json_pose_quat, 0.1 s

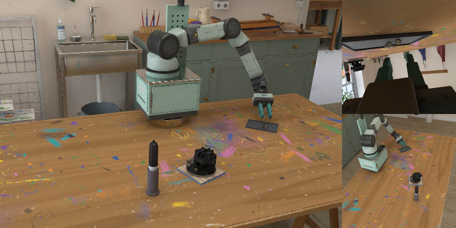R 183 447 51, 83 -28 -49, 32 95 0, 30. Camera 1626 -619 775, -86 34 -39, 35 94 4
{"arm": {"position": [0.183, 0.447, 0.051], "rotation": [0.499, 0.137, 0.852, -0.083], "gripper": 0.030}}

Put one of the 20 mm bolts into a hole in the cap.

{"arm": {"position": [0.183, 0.447, 0.050], "gripper": 0.027}}
